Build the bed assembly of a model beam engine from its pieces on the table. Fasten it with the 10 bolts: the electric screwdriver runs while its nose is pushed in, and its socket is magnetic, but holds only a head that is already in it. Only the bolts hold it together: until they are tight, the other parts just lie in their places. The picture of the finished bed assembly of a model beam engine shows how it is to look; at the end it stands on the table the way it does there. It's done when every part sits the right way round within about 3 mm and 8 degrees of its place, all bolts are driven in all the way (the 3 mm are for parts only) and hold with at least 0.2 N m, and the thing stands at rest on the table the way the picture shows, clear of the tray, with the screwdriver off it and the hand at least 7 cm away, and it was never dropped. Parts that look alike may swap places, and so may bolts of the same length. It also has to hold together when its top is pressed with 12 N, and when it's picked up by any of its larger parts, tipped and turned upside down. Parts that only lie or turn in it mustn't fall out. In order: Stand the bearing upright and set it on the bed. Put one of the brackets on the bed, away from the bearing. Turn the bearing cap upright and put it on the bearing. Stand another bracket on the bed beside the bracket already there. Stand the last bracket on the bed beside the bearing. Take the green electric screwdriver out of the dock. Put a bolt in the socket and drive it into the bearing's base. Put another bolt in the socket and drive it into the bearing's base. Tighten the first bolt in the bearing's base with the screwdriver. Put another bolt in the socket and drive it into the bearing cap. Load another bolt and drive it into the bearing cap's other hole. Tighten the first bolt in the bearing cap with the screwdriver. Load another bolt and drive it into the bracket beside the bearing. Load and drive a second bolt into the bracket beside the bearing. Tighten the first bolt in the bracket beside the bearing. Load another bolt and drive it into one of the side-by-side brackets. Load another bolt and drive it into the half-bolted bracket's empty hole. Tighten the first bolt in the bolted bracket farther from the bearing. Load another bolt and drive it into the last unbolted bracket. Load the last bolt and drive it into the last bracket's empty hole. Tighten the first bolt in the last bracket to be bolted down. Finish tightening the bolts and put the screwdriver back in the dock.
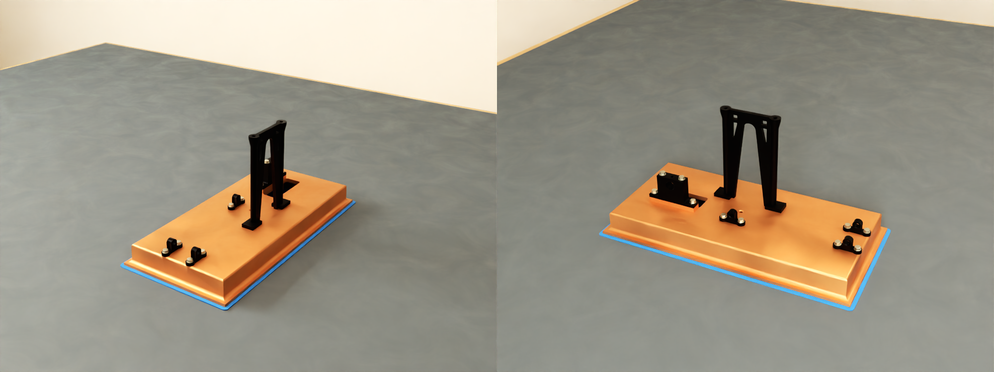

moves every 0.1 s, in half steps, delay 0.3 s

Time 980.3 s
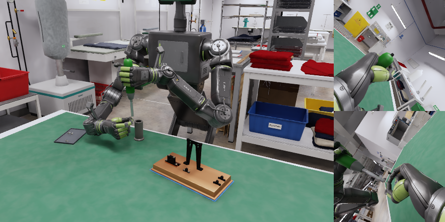C521 R467606495596477514514497401000t518539607i520551608m507545564r490543557l478542551e427610586 L448555496400494505504512599000t536437603i520464570m506466570r491469565l478471563e557606511

Rm500500506l501498505
Rt499498500m500500506l500499503
Ri499501500m500500506r500497504l501498505
R494506499m500499505r500498504l500499504
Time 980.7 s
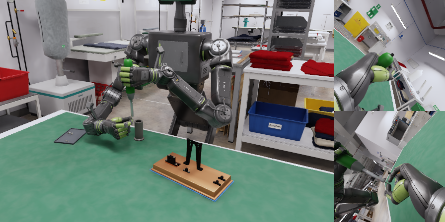C521 R467606495596477514514497401001t518535606i520556607m507544564r490542557l478542552e427610586 L448555496400494505504512599000t536437603i520464570m506466570r491469565l478471563e557606511

R481518492500502502500l500498503 Li501492486
R493522472500504512500r500500502l500500502
R522522447504506523500l500500501 Ll500490485
R545518433505506529500r500501501e503476450 L514494492498498500500
